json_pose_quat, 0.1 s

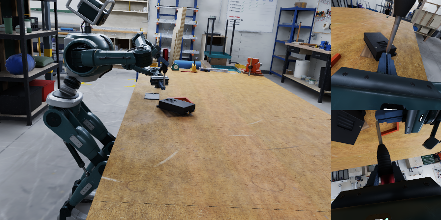R 475 37 254, 78 14 -61, -17 98 0, 33. L 467 49 102, 25 -94 -25, -97 -26 0, 2. Base. Camera 431 -1713 511, 3 95 -30, 100 -1 6
{"right": {"position": [0.475, 0.037, 0.254], "rotation": [0.440, -0.077, 0.894, 0.040], "gripper": 0.033}, "left": {"position": [0.467, 0.049, 0.102], "rotation": [0.373, 0.628, -0.480, 0.485], "gripper": 0.002}, "base": [0.000, 0.000, 0.000]}

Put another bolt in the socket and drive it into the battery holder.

{"right": {"position": [0.475, 0.037, 0.250], "rotation": [0.438, -0.077, 0.895, 0.039], "gripper": 0.000}, "left": {"position": [0.467, 0.049, 0.104], "rotation": [0.375, 0.626, -0.479, 0.487], "gripper": 0.000}}
